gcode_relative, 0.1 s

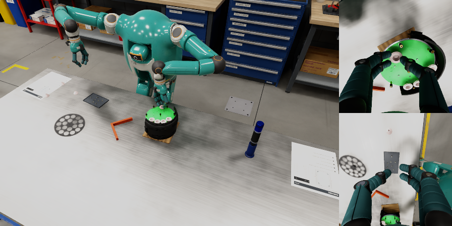R 342 -299 252, 0 1 -100, -100 4 0, 17, tips 0 -18 145, 12 17 146, -12 17 146. L 380 263 136, 3 6 -100, 45 89 7, 18, tips 0 18 146, 12 -17 147, -12 -17 147. Base. Camera 1307 725 1007, -68 -30 -67, -40 91 -1

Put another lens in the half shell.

T1 G91 G1 X0.0 Y0.0 Z0.0 A0.0 B0.0 C0.0 S17.6
T2 G91 G1 X0.0 Y0.0 Z0.0 A0.0 B0.0 C0.0 S10.1
T2 M100 (thumb) 0.0 -4.7 0.3
T2 M100 (index) 0.0 5.7 0.3
T2 M100 (middle) 0.0 6.6 -0.2
